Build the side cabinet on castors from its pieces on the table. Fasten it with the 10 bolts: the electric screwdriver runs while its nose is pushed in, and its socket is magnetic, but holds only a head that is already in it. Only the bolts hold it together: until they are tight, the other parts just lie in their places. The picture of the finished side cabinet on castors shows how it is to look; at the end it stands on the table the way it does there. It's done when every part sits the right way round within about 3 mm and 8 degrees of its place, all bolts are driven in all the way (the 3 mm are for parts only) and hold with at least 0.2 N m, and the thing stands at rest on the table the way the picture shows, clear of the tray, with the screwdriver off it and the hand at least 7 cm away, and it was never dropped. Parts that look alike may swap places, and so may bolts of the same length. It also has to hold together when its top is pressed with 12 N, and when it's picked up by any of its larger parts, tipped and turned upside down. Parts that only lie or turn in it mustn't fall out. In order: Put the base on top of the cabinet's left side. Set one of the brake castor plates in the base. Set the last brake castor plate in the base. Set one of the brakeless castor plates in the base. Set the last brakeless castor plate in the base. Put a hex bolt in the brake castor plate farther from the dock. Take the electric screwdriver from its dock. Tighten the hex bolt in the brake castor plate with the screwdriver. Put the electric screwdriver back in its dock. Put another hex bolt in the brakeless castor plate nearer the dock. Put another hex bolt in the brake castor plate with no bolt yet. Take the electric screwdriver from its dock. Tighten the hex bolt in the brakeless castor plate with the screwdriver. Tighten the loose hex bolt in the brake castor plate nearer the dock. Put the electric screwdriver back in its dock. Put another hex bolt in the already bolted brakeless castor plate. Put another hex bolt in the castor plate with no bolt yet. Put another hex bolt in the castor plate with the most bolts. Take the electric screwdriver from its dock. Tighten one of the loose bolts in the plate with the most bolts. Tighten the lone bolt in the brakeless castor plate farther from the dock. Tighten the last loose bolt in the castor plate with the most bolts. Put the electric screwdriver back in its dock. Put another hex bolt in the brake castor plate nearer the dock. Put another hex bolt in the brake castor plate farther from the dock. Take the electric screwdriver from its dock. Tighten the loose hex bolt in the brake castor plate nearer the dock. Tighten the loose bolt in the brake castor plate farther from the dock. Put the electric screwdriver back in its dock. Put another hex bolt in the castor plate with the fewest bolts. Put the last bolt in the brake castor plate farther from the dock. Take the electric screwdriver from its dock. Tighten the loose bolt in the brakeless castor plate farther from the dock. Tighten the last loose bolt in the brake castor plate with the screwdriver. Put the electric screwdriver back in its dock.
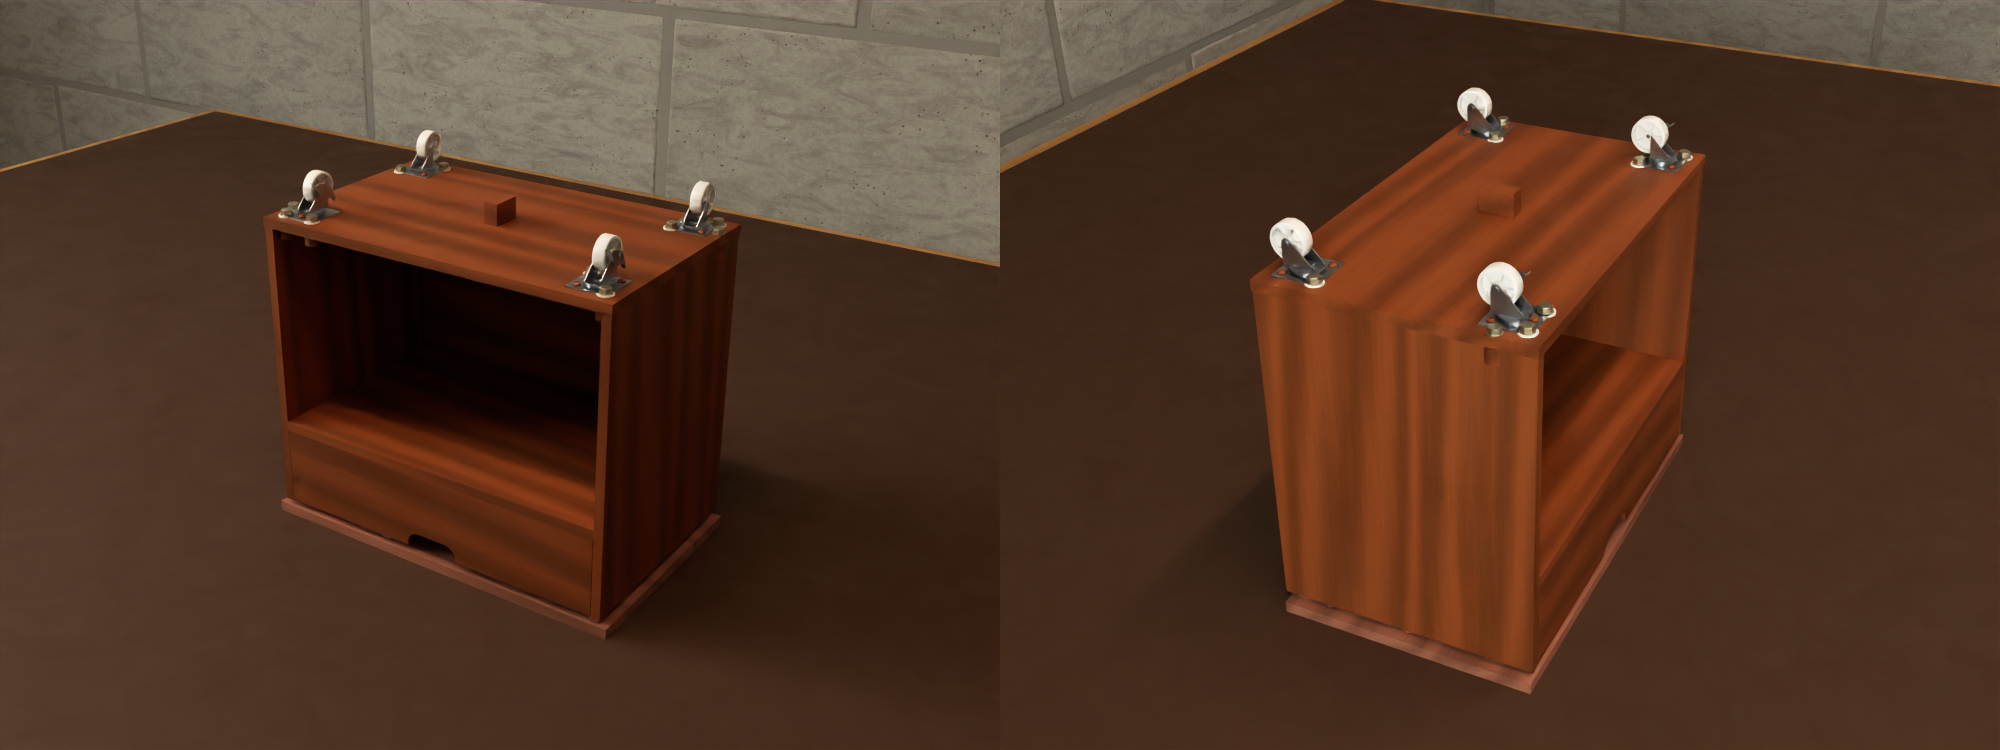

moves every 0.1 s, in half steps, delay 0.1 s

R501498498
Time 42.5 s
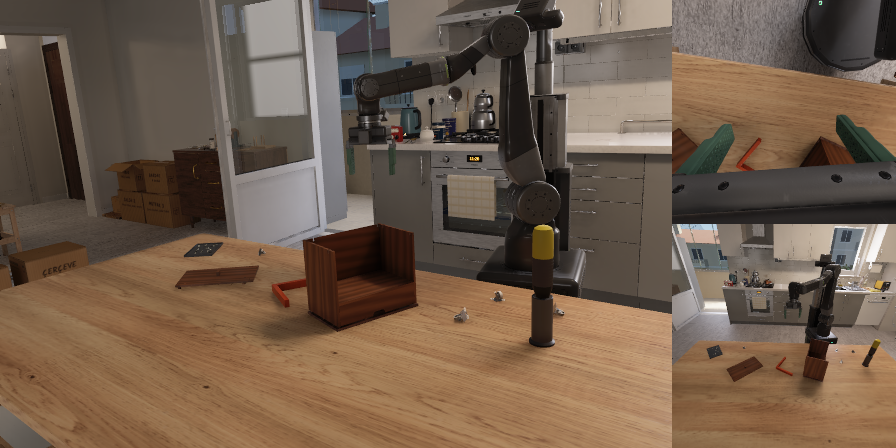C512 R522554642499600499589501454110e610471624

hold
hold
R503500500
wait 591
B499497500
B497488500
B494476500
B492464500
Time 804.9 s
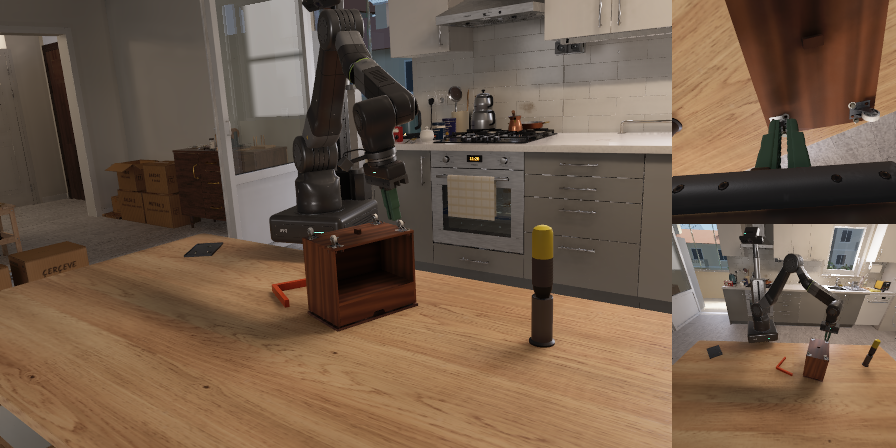C512 R528569561517598507458500591006e505458633

R499510504
R499510504
R499510504
R499506502
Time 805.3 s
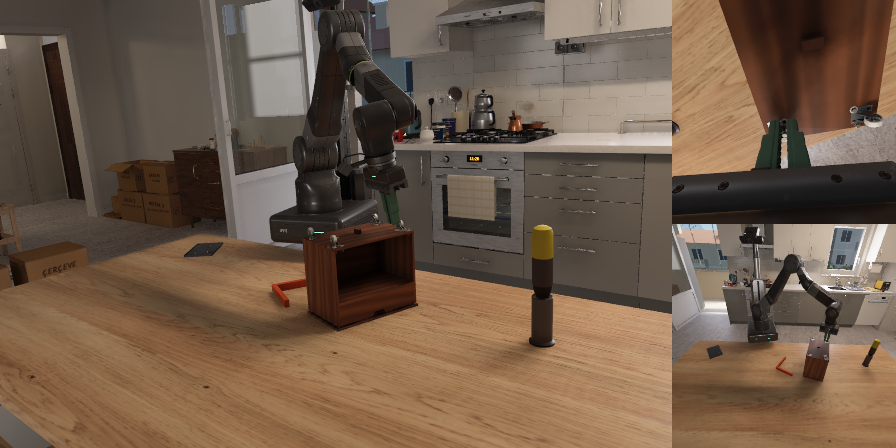C512 R527571562517598507458500591006e506459632

R499504502
hold
R498502503
hold
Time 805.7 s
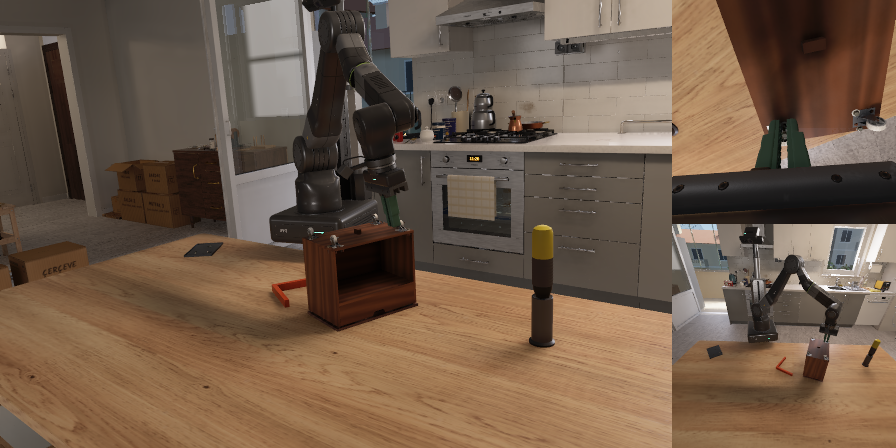C512 R527573562517598507458500591006e506459632

R499500502
hold
R500500503
hold
hold
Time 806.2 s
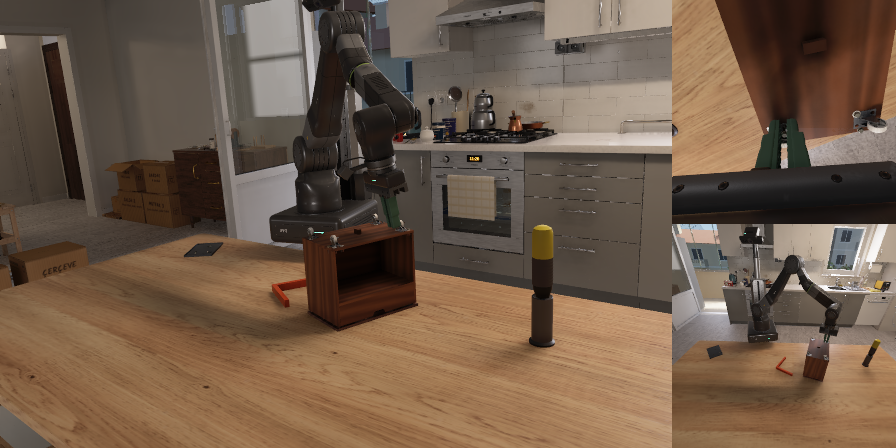C512 R527573562517598507458500591006e506459631

R499500502
hold
R499502502
R499502504
R499502504
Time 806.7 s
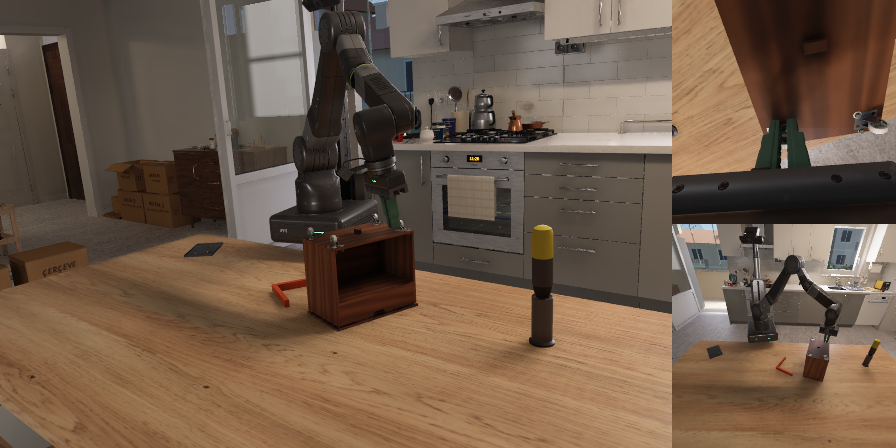C512 R527574561517598507458500591006e506460631

R500502503
hold
R499500502
R499500502
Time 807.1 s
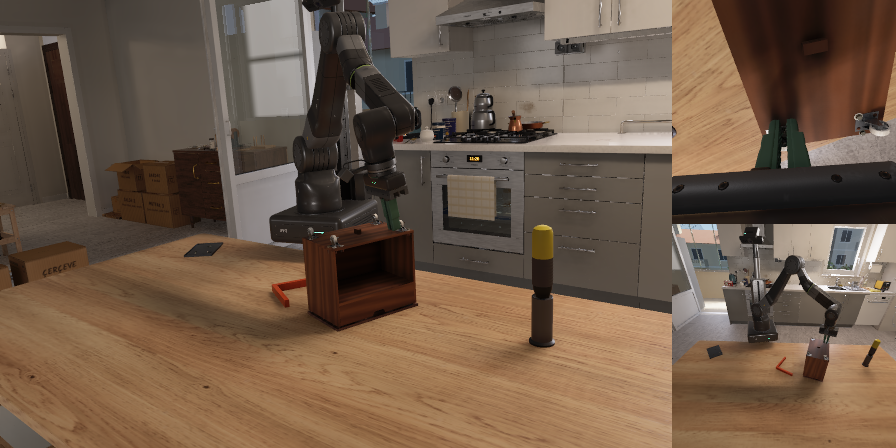C512 R527574562517598507458500591006e506460631

hold
R500500503
hold
hold
R499500502
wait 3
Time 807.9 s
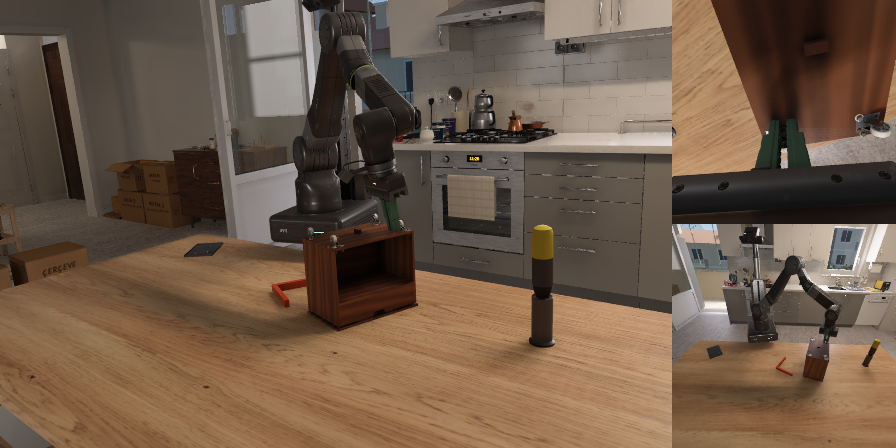C512 R527575562517598508458500591006e506460630

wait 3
R500500503499500502500
R500500503500500503514
R500500503500500500508
hold
hold
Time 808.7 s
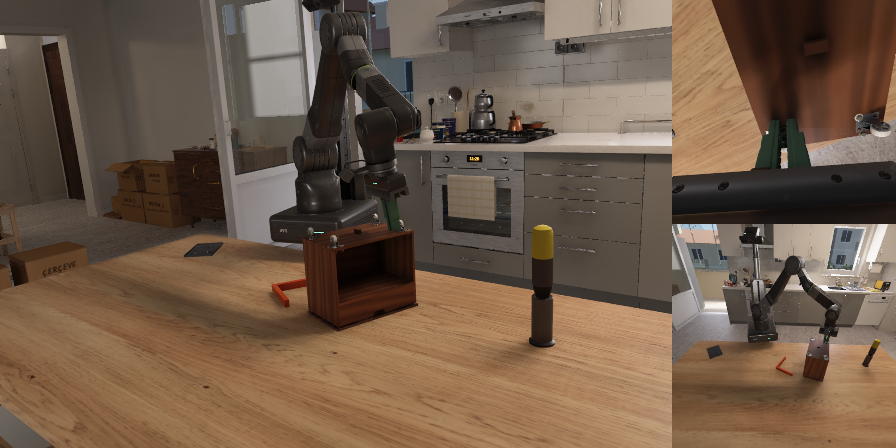C512 R527575562516598508458500591006e507460631

hold
hold
R496496502
R494492501
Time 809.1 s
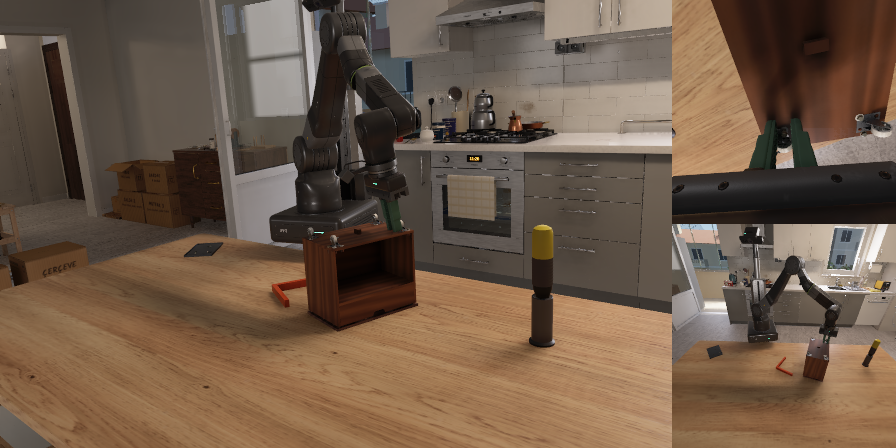C512 R527575562516598507458500591014e507460631

R493486499
R491482498
R493478499
R498476503
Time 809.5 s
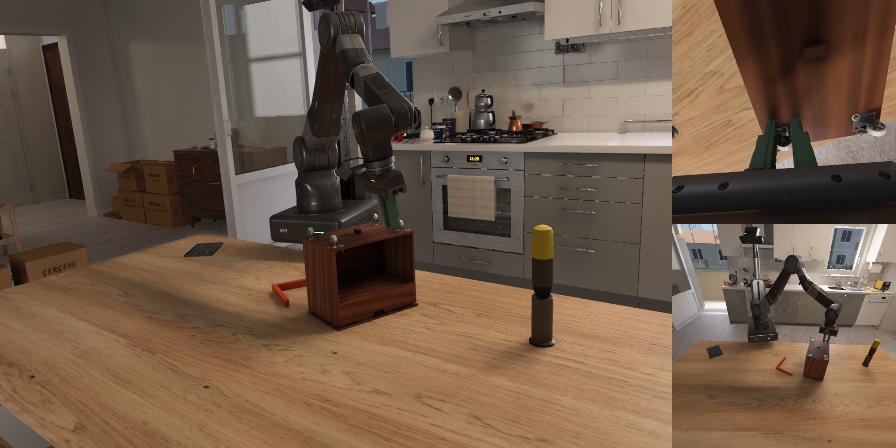C512 R526573561516598507458500591014e506459631

R504478505
R508486506
R508492506
R508494506
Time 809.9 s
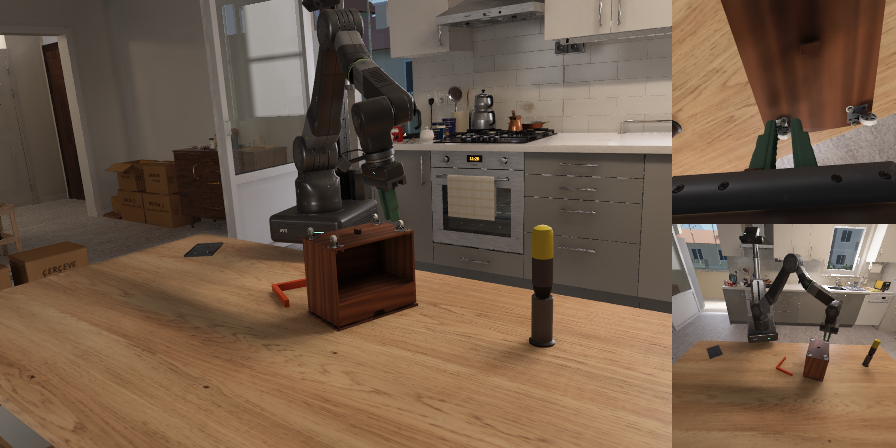C512 R527569561516598507458500591014e505458633

hold
hold
hold
hold
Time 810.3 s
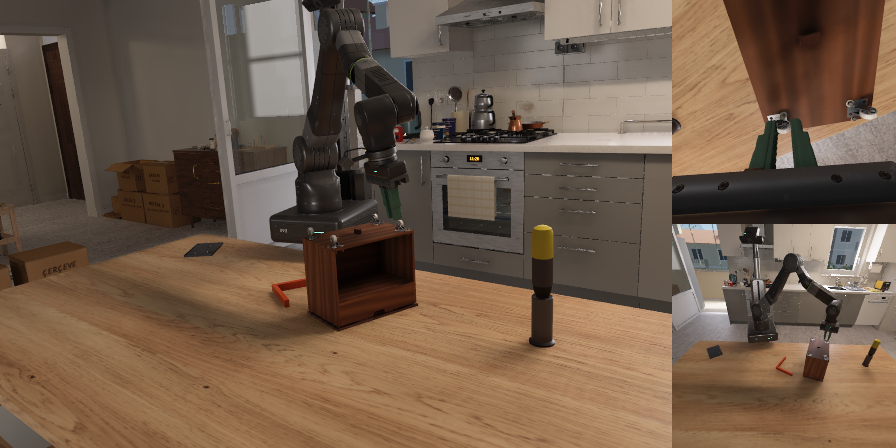C512 R528568562516598507458500591014e506458634

hold
hold
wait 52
R498494506500500500506
R490480513502502501500
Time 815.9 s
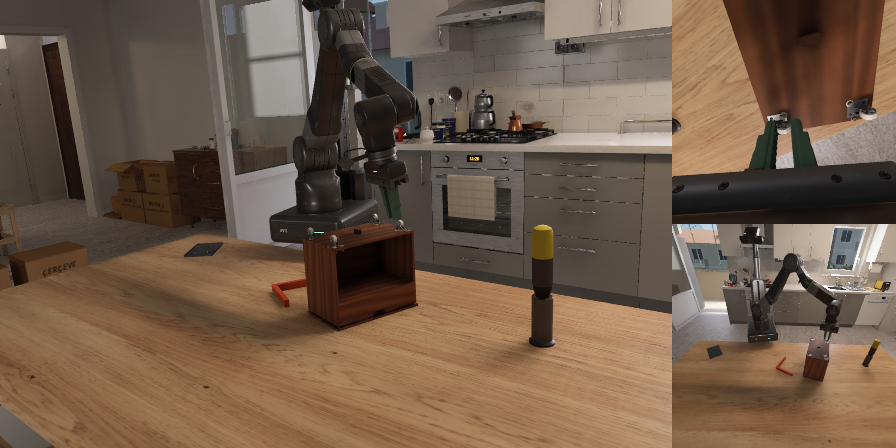C512 R528568562516598507458500591014e506458634

R477470523503508502500
R461474538506518505500
R449480549511528506500
R443488554512532507500
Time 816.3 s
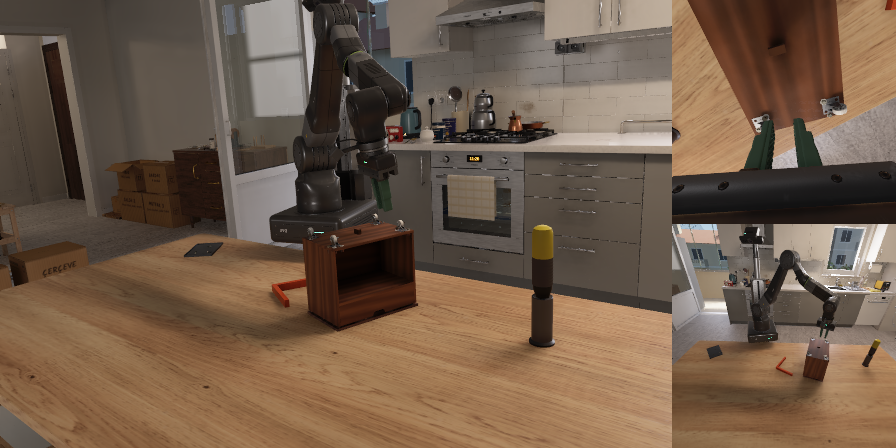C512 R522563568515598510467496594020e503454638

R441492556512534507500
R441496556514534505500
R440500557514534505500
R440502557514534508500
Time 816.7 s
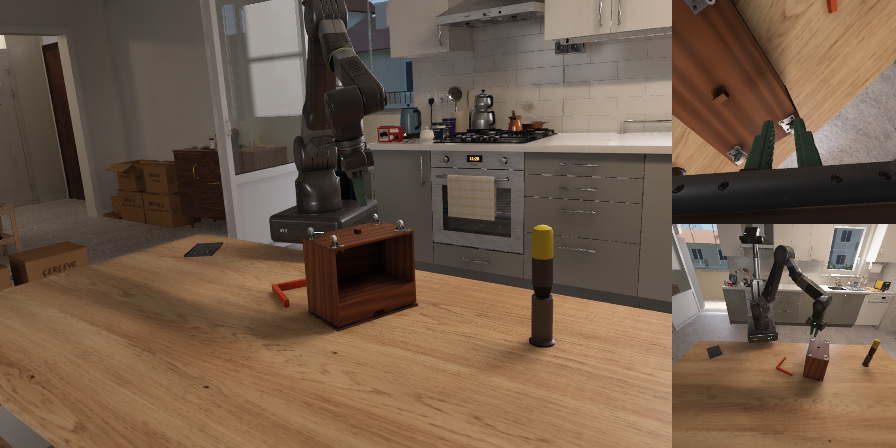C512 R509562580514598516493485599020e497449644

R442502559514532508500
R442504559514532505500
R440504557514534505500
R441504556515534507500
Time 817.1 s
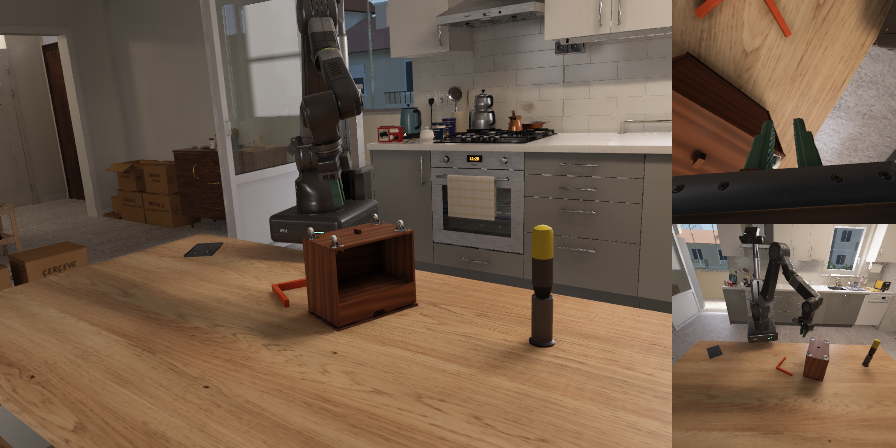C512 R496563593514596522519476595020e491446649

R443504557515534507500
R443506557515534507500
R443508557514532505500
R443508557514532505500
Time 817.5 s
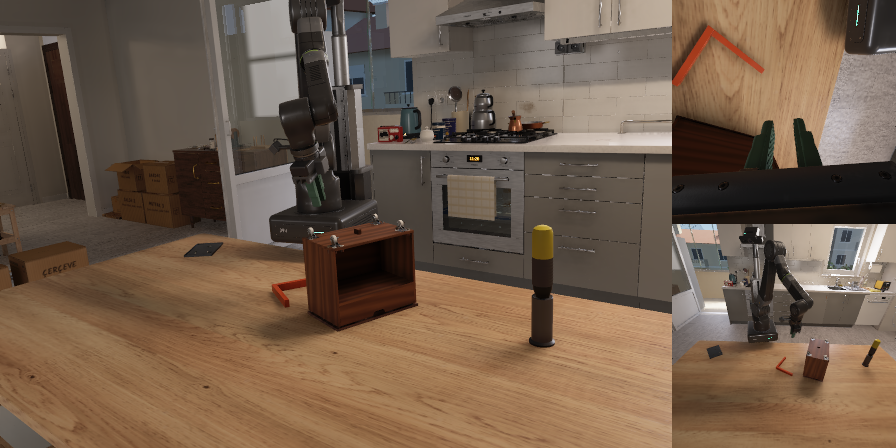C512 R483565605517594529544467583020e485444652

R443508557516532505500
R443510557516532505500
R444510556516534505500
R444510556516534505500
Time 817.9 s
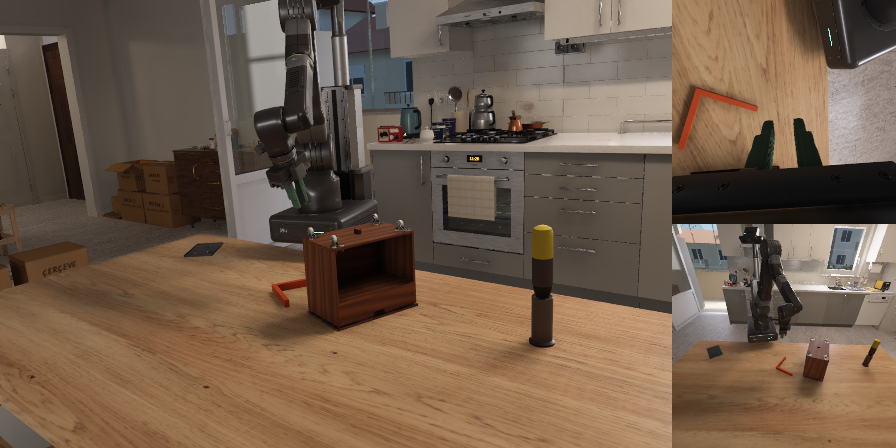C512 R470567617522591534564460565020e479443654

R444510556516532505500
R443510557516532505500
R445512558516532505500
R446512557516532505500
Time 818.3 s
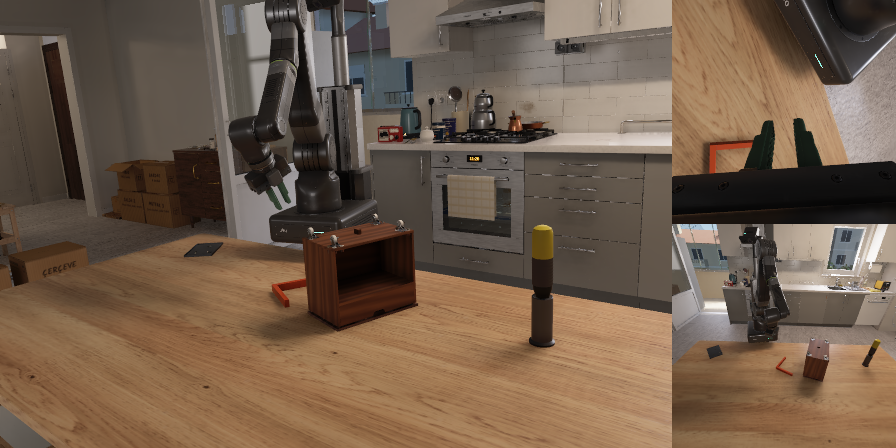C512 R458569630529587539580455541020e471444654

R446512554518532503500
R444512556518532503500
R445514558518532503500
R446514557518532503500
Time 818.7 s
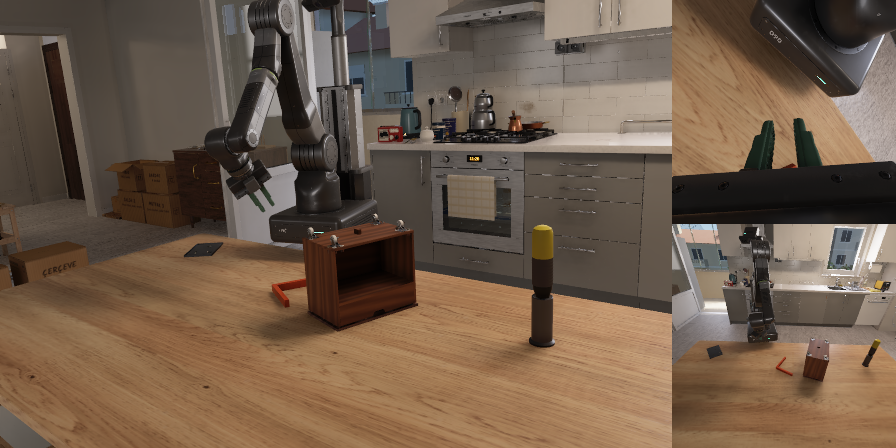C512 R445572642537583542588454514020e461446652

R446514554518530503500
R446514554519530502500
R447516555519532502500
R446518557519532502500
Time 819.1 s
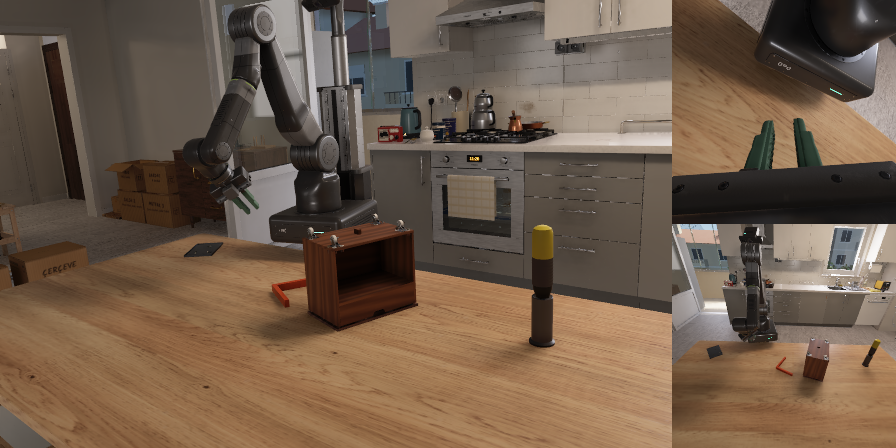C512 R433576654547577542588455486020e448449652

R446516557519530502500
R446516554520530500500
R447518555518530499500
R446520557518530499500
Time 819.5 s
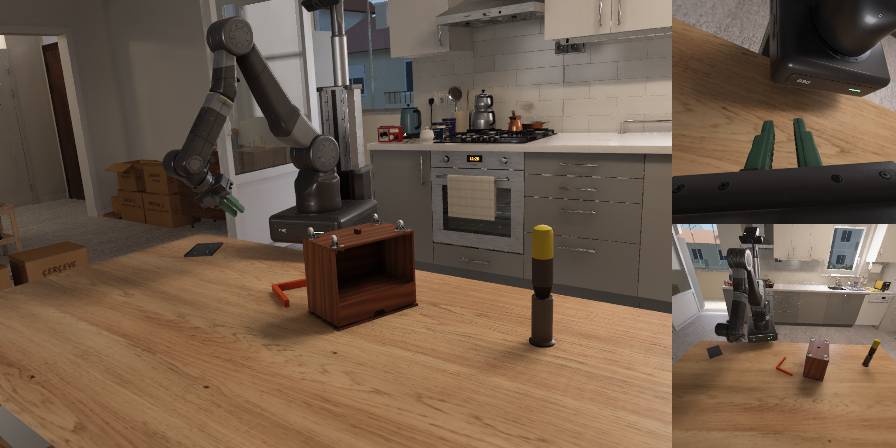C512 R421580667557571540581459458020e432456654

R449520556521530499500
R447520555521530499500
R448522554520530498500
R450524555520530498500
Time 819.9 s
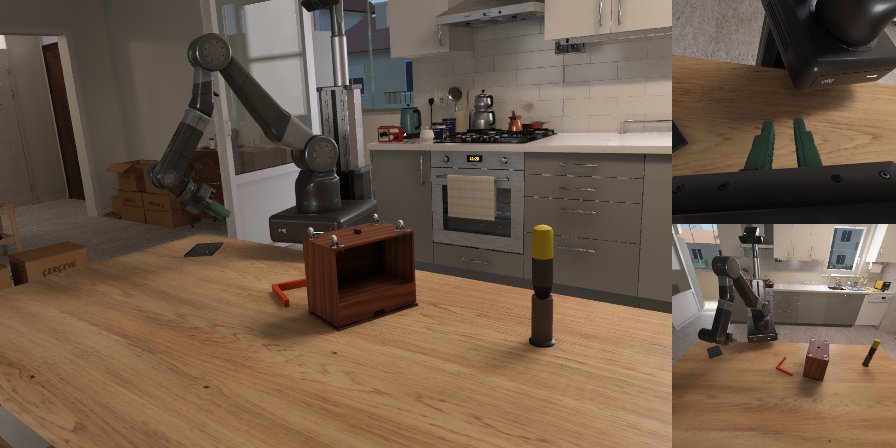C512 R409584679568564536567465435020e415464660

R450524555521530496500
R447526555521530496500
R447530555521528496500
R451534553522528494500
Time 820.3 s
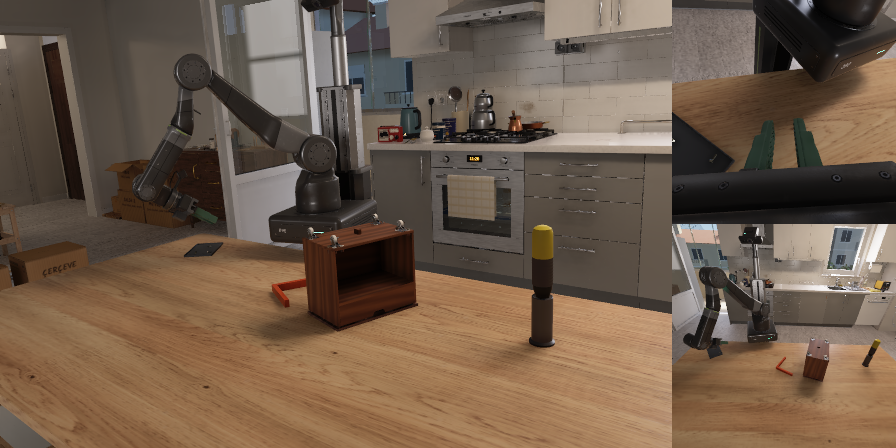C512 R397590691577557528549475416020e400476670

R454538553522528494500
R455542551521528493500
R459546549519528492500
R468552544519526492500
